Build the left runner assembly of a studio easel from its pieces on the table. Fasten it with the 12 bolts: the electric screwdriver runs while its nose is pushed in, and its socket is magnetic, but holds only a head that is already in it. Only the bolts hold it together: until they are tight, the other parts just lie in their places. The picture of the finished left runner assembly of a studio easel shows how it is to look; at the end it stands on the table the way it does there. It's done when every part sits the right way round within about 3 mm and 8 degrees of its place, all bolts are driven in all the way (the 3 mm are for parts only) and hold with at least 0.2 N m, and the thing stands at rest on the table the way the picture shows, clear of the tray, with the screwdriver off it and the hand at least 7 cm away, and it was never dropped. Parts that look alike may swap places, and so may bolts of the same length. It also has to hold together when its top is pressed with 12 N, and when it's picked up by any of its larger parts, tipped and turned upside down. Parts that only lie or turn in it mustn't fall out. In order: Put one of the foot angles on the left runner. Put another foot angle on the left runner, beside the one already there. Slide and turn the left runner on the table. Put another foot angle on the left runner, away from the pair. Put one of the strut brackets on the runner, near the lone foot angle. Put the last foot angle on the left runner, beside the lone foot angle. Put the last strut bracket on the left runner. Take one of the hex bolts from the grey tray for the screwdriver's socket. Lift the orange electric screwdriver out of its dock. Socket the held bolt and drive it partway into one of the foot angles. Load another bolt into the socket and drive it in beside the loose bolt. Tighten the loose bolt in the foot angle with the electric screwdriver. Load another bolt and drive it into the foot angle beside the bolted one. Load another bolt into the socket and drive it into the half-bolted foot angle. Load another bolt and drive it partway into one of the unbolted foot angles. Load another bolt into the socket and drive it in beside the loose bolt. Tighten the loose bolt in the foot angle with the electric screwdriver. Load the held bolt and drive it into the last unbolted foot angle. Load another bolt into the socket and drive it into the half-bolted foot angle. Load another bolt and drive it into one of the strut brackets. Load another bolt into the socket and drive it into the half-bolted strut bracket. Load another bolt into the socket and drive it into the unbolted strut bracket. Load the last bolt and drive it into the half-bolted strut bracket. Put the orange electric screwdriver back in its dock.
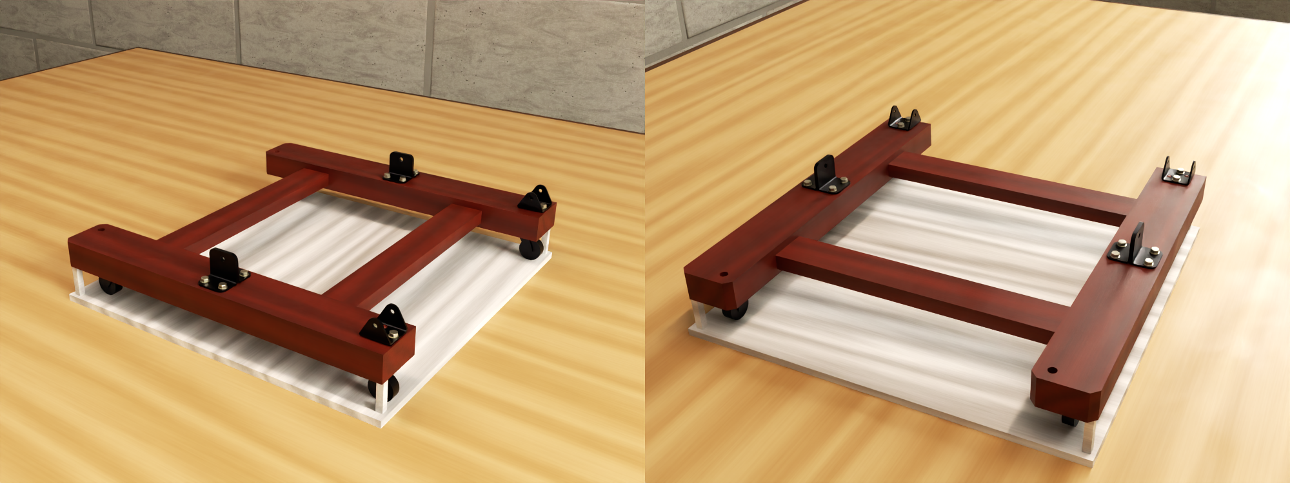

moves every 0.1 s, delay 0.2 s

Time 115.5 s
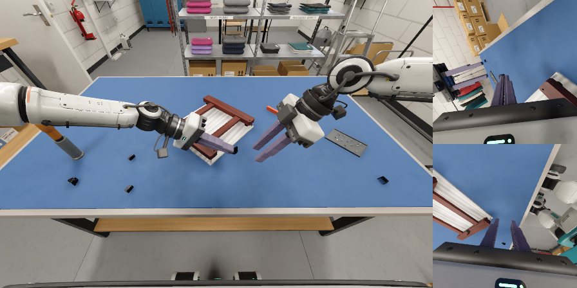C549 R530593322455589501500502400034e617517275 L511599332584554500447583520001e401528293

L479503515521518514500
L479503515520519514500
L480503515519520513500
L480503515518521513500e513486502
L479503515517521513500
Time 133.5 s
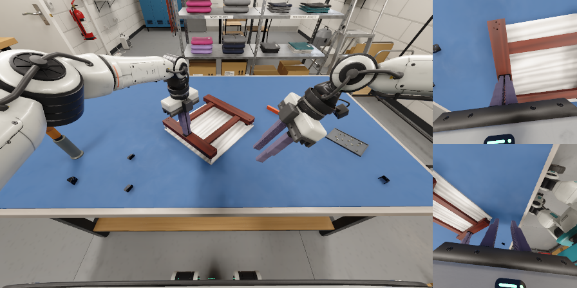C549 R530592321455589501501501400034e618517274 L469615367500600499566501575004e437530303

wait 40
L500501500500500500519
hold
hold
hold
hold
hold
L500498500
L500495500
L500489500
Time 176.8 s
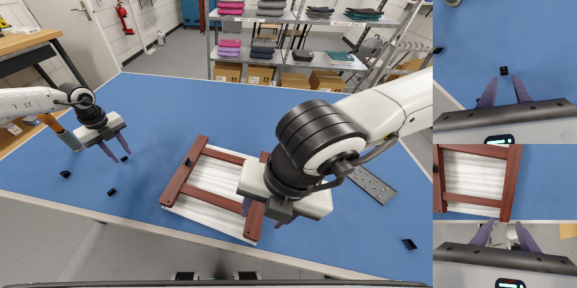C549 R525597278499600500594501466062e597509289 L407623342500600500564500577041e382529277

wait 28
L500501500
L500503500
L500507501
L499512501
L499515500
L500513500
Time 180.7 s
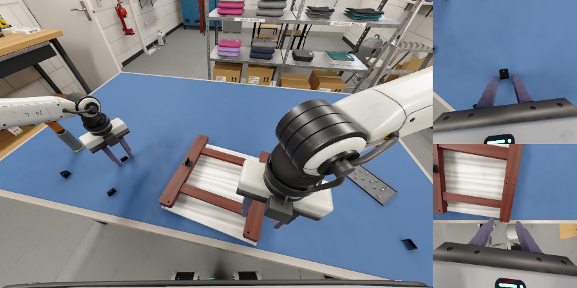C549 R525597278499600500594501466062e597509289 L407631342500600500564500577041e383532279

hold
hold
hold
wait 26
L500498500
L500494500
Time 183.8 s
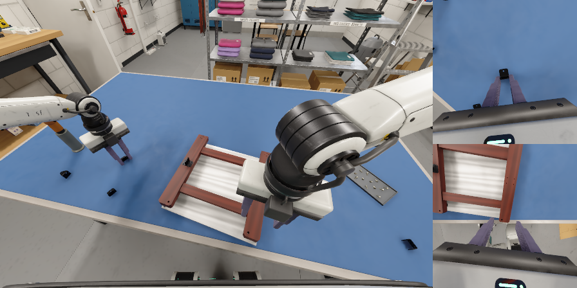C549 R525597278499600500594501466062e597509289 L407630342500600500564500577025e383532279

L501486500500498499500
L504479500500495498500
L508470499500491497500
L511462498500486496500
L513457497499482494500
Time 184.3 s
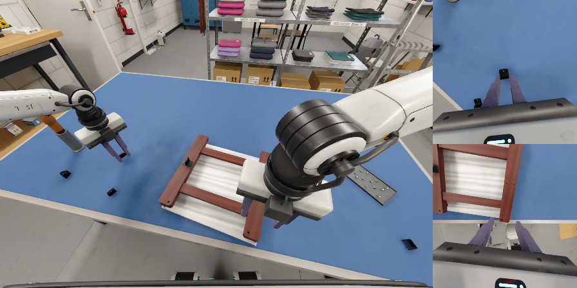C549 R525597278499600500594501466062e597509289 L408623342502600501559498580025e382530277

L515456497499479493500e496483490
L517462497498476492500
L518469496498475492500
L520480496497474491500
L520489497496473490500
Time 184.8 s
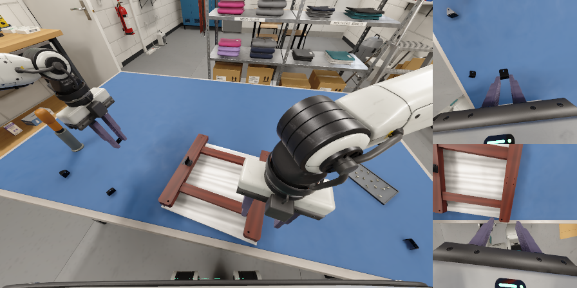C549 R525595278499600500594501466062e597508289 L417600341514599502524494597025e379521272

L520495497495472490500
L521498497494472490500
L522499497494473489500e497500496
L521499497493473489500
L521499497492473489500
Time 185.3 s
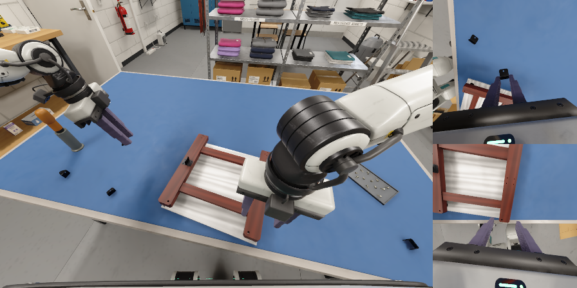C549 R525596278499600500594501466062e597508289 L428595339529596505472504596025e377521269

L521500497490473489500
L521499496489473489500
L520498496489474489500
L520498496489475488500
L521499496488475488500e497500496
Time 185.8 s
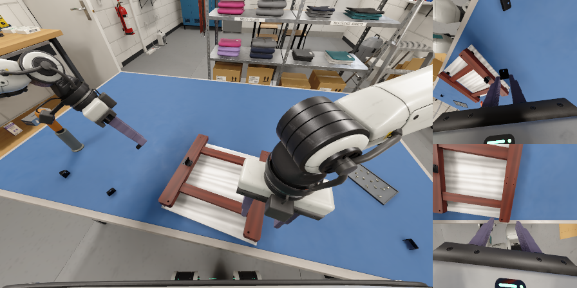C549 R525596278499600500594501466062e597508289 L440595338545589508432529567025e375522267

L521498496486475488500
R500500500 L521498497485476488500
R497499504501499501500 L520499496485477488500
R493498510502497503460 L520498496484477488500
R486496519504495505460 L520498496483478488500
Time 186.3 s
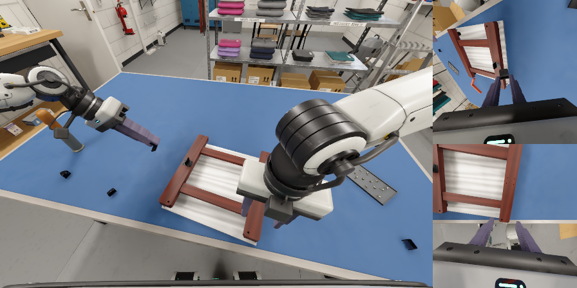C549 R525596278499600501594501466062e597508289 L451595336560580511420557520025e374523265

R479495528506493508460 L521498497482479488500
R472493535508490510500e500503500 L521498497482479487500
R468492541510489512461 L521498496482480487500e500502500
R466491544512489512500 L520498496481481487500
R466491545512489512500 L520498497480482487500
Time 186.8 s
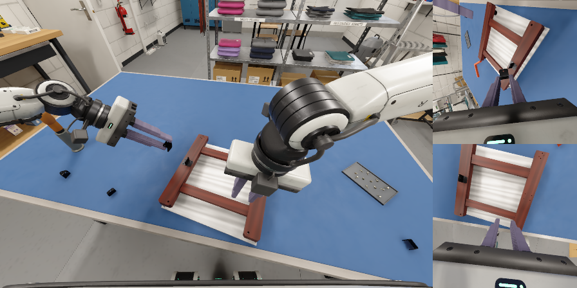C549 R514593292485598510597517480022e597509289 L462593334572568513438572467025e373525265

R466491545512489511500 L519501496479483487500
R467491543513489511500 L519503496479483487500
R470495539512491510500e495509506 L519507496478484487500
R473499534510493508500 L519511497478485487500
R478504525507495506500 L517512498481487488500
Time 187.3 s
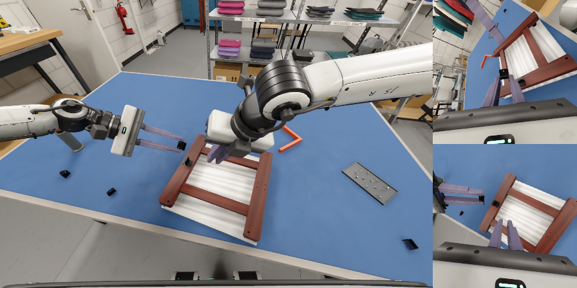C549 R496588316462589525592538506013e595515292 L472594332582555515474560425025e374528267

R485507516504497504500 L514512497484490490500
R491507508 L510508498488493493500
R495506504501500501500 L506505499492495496500
R497504502 L503502499496498498500
hold
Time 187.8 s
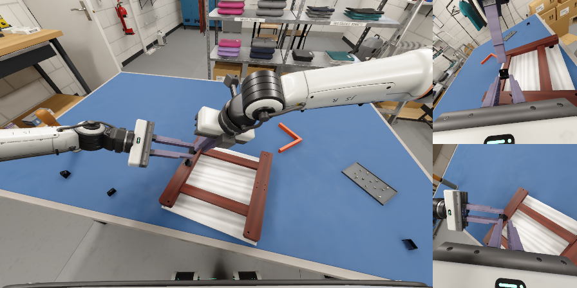C549 R487591326454584530589543516013e591520296 L480600331588544517500536407025e376536270

L500500500
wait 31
R499501501
R498504502
R497507503
R496508504
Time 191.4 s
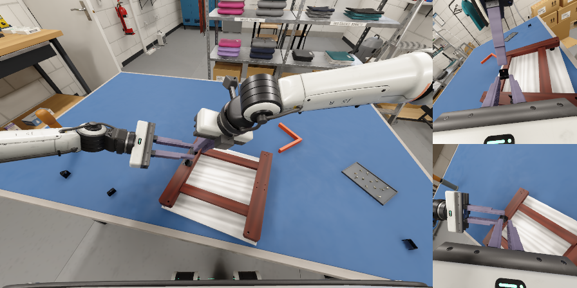C549 R486592327454583530589544516013e590521296 L480601331588544517501534406025e376537270

R495508504
R495508503
R497506502
R498504501
hold
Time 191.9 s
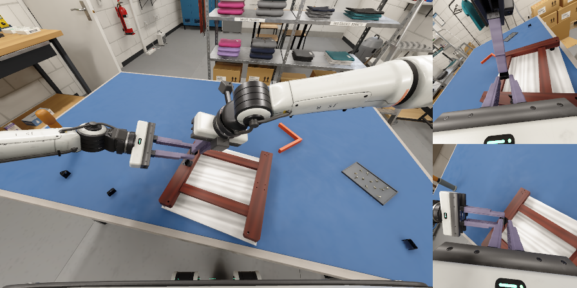C549 R484596328454583530589544516013e587523298 L480601331588544517501534406025e376536270

hold
R500500500500500500487
hold
hold
hold
hold
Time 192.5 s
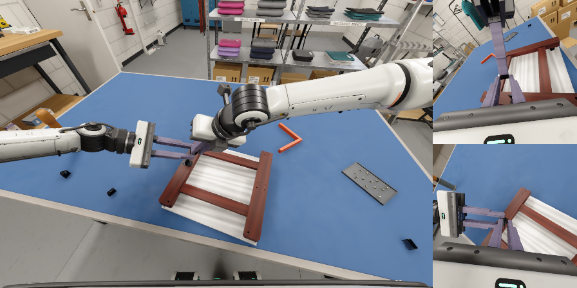C549 R483597329454583530589544516012e587524298 L480601331588544517501534406025e376536270

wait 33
L500500500500500500515
L500500500500500500509
hold
hold
hold
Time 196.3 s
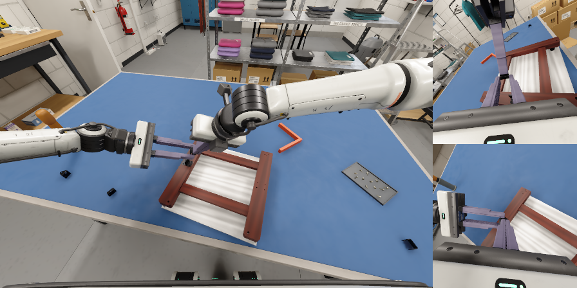C549 R483597329454583530589544516000e587524298 L480601331589543517501534406025e376537270

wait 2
L499499500
L496498499
L490494498
L483490498500500501500
R503500499500501499500 L476486497499500503500
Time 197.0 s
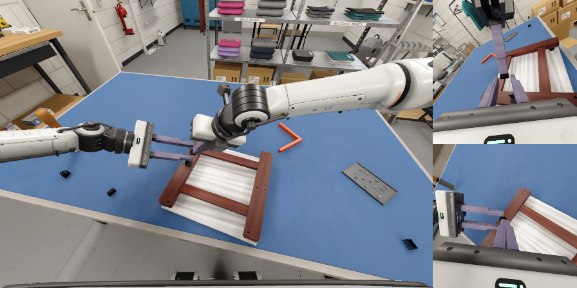C549 R483597329454583530589544516000e587524298 L479600330588543517501534406034e375536270

R508501497498502498500 L469483497499500506506
R516502494495503497500 L463483497498500508500e489485477
R526503490493505495500e510492494 L459486497497500511500e489493475
R535505485491508492500 L454492498497500513500
R543505483489510490500 L449497499497500515500e492498481
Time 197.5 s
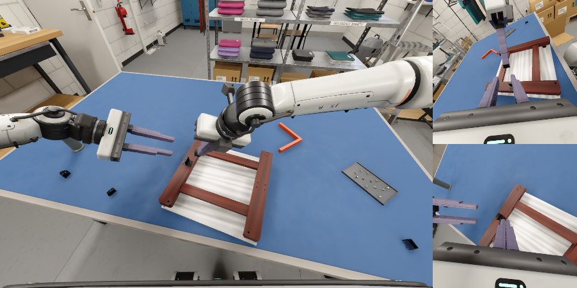C549 R488598327458586528591541510000e588523297 L463591329584552516498532405034e370529260

R548506481487511489500 L447501499496499515500
R549506480487512488500 L446504499495499516500
R549507479488512488500 L446503499496500516500
R548506480489512488500 L446503499496500516500
R544507482490511488500 L446503499496499516500
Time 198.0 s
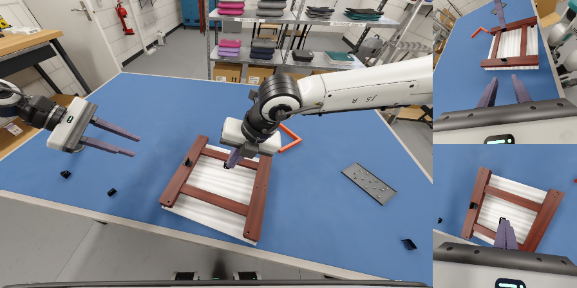C549 R513601317480597515596523484000e597519292 L435591328566574513491525403040e366529250

R537509485492509490500 L446503499497499516500
R527512489495506492500e503499497 L446503498497500516500
R517515493497504495500 L445503498496500516500
R507515497498502497500 L445503499496499516500
R502514499 L445501500497499516500
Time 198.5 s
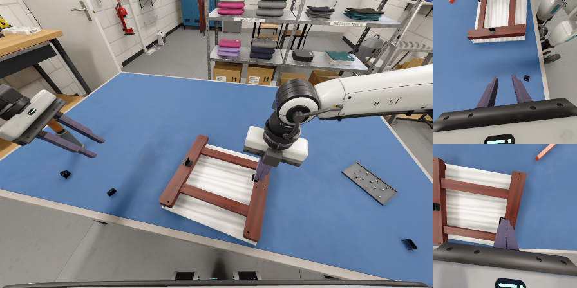C549 R532606309498600503594503467000e603518288 L405592327542590509487516402040e365527247

R500511500 L446503499497500516500
R500508500 L449506498497500515500
R500504500 L455514498497499513500
L461523498497499511500
L468532499498500510500
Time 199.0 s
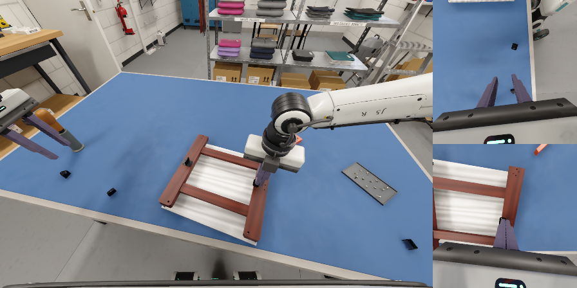C549 R533612308500600501594501466000e602520289 L377594326516599504486506401040e366526248

L476539500499500508500
L483540500500500505500
L487537499500500504500
L491529499500500503500
L495521500
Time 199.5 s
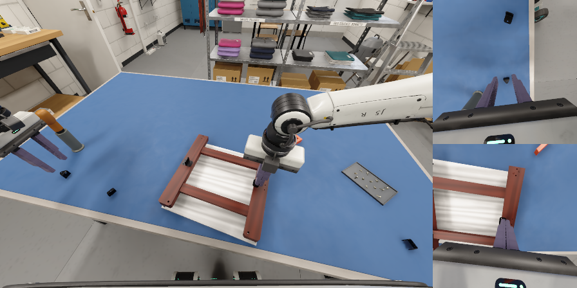C549 R533612308500600502594501466000e602521289 L363613325502600500486501401040e366529251

L498513500
L500508500
L500504500
hold
hold
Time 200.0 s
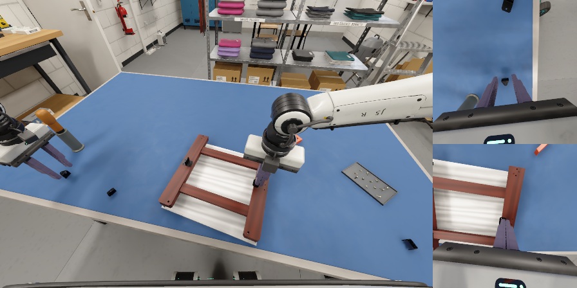C549 R533612309500600502594501466000e602521290 L361622325500600500486500401040e367532253

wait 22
R500502501
R500504501
R500505500
R500505500
hold
